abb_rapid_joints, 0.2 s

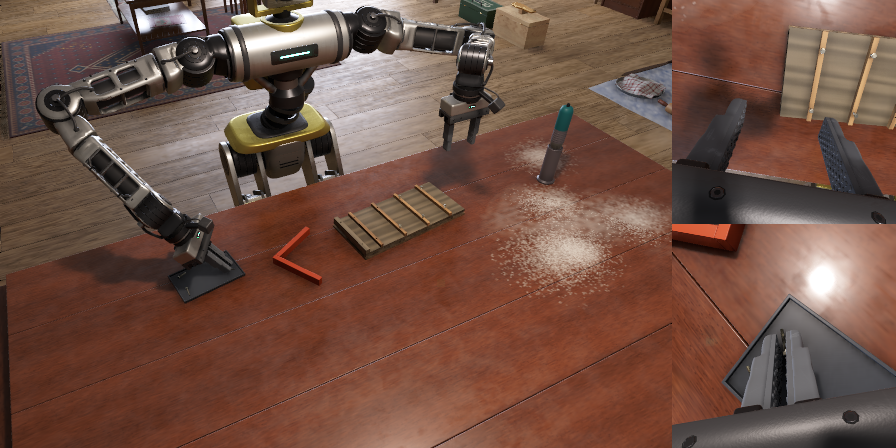R joints 49 84 -84 111 109 -36 -52, 350 -289 20, 20 55 -81, 86 -49 -12, 6. L joints 55 71 -45 121 86 -105 44, 360 320 188, 0 0 -100, 0 -100 0, 60. Torso joints 380. Base. Camera 1241 -427 880, -69 32 -65, 43 90 -1
T_ROB_R: MoveAbsJ [49.0,83.9,-84.2,111.3,108.8,-36.1,-52.1], vmax, fine, tool0;
T_ROB_R: g_MoveTo 6.0;
T_ROB_L: MoveAbsJ [55.0,71.4,-45.1,120.5,86.3,-105.2,44.4], vmax, fine, tool0;
T_ROB_L: g_MoveTo 60.1;
Set_torso [380.1];
Set_base [0.0,0.0,0.0];

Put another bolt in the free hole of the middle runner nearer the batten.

T_ROB_R: MoveAbsJ [50.2,84.6,-83.3,113.2,108.0,-37.7,-47.6], vmax, fine, tool0;
T_ROB_R: g_MoveTo 0.0;
Set_base [-0.2,0.0,0.0];
